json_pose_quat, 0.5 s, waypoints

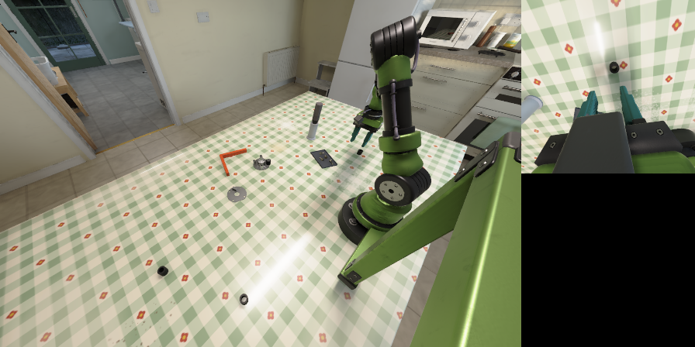R 202 -319 81, 0 0 -100, -100 1 0, 42. Camera 38 445 547, 50 -47 -73, -69 -73 0
{"arm": {"position": [0.202, -0.319, 0.081], "rotation": [0.000, 0.705, -0.710, -0.002], "gripper": 0.042}}

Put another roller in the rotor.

{"arm": {"position": [0.184, -0.349, 0.058], "rotation": [-0.001, 0.727, -0.686, 0.001]}}
